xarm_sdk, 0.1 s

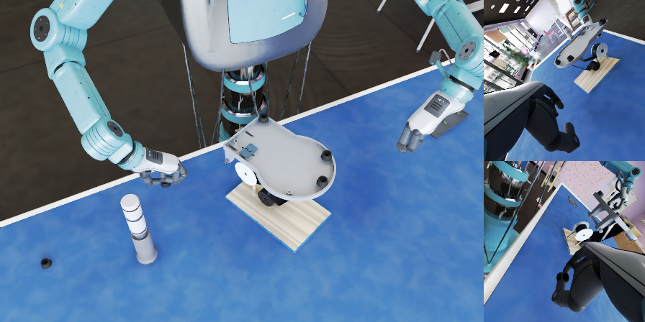R 281 -344 54, 0 0 -100, 33 94 0, 9, tips 17 30 107, 18 62 108, 6 45 63. L 518 156 192, 0 0 -100, -26 97 0, 21, tips 17 -22 106, 17 -72 108, 6 -43 74. Base. Camera 963 -477 980, -56 28 -78, 44 90 0
right.set_servo_cartesian([280.9, -344.1, 54.0, -179.9, 0.1, 160.7])
right.set_gripper_position(79)
right.move_thumb(17.3, 29.5, 107.1)
right.move_index(17.7, 62.1, 108.4)
right.move_middle(6.3, 44.9, 62.5)
left.set_servo_cartesian([518.2, 155.6, 192.0, 179.9, 0.1, -165.1])
left.set_gripper_position(184)
left.move_thumb(17.1, -21.9, 106.4)
left.move_index(16.8, -71.8, 108.1)
left.move_middle(6.4, -43.5, 74.0)
base.move(0.0, 0.0, 0.0)

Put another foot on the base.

right.set_servo_cartesian([286.6, -332.4, 103.0, -179.9, 0.1, 162.7])
right.set_gripper_position(0)
right.move_thumb(17.0, 34.4, 104.2)
right.move_index(18.9, 54.9, 104.5)
right.move_middle(6.3, 44.9, 62.4)
left.set_servo_cartesian([518.1, 155.7, 192.0, 179.9, 0.1, -165.1])
left.set_gripper_position(181)
left.move_thumb(17.0, -22.0, 106.5)
left.move_index(16.8, -71.9, 108.0)
left.move_middle(6.4, -43.5, 74.1)
